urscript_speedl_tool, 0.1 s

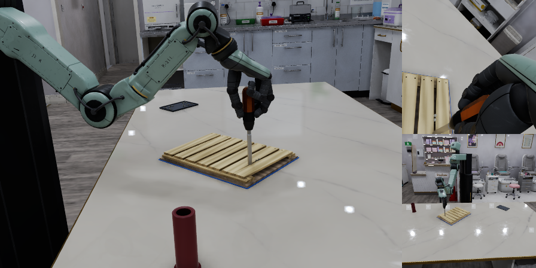R 108 274 994, -2 100 -1, 96 3 28, 19, tips 20 36 149, 31 73 149, 9 76 149, -14 51 67. Base. Camera 445, -2 32 95, 100 5 0

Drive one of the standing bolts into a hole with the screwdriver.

speedl(in_tool([0.001, -0.001, 0.010, 0.00, 0.00, 0.00]), a=5)
rq_move(245)
set_thumb([0.000, 0.000, 0.000])
set_index([0.000, 0.000, 0.000])
set_middle([0.000, 0.000, 0.000])
set_ring([0.000, 0.000, 0.000])
set_base([0.000, 0.000, 0.00])
